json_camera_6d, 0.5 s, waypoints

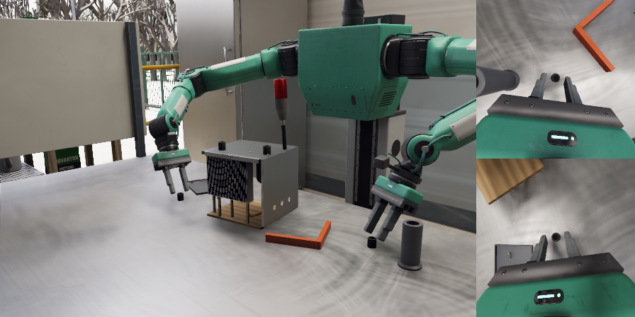R -183 94 1334, 28 94 -21, -85 14 -51, 36. L 314 166 976, -45 89 7, -29 -22 93, 36. Camera 438, -3 -97 -24
{"right": {"position": [-0.183, 0.094, 1.334], "rotation": [0.447, -0.321, -0.835, -0.848, 0.143, -0.510], "gripper": 0.036}, "left": {"position": [0.314, 0.166, 0.976], "rotation": [-0.841, -0.402, -0.361, -0.294, -0.221, 0.930], "gripper": 0.036}}

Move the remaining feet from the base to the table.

{"right": {"position": [-0.119, -0.053, 1.234], "rotation": [0.143, -0.001, -0.990, -0.984, 0.106, -0.142], "gripper": 0.036}, "left": {"position": [0.207, 0.051, 1.010], "rotation": [-0.804, 0.085, -0.588, -0.586, -0.283, 0.759], "gripper": 0.036}}
